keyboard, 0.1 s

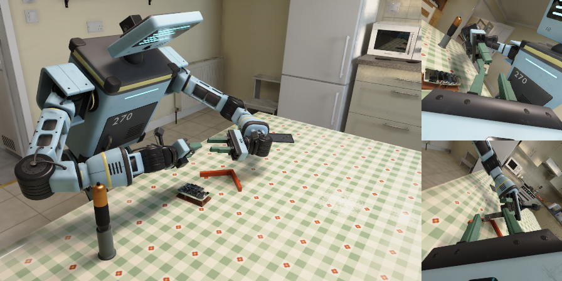R -47 523 1067, 55 22 80, 62 -76 -21, 49. L 19 517 1103, -92 -15 -36, -25 -46 85, 30. Base. Camera 1429, 1 41 91, 100 -3 0

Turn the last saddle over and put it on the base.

R> d2 f3 s4 k2 q2 j1 x6
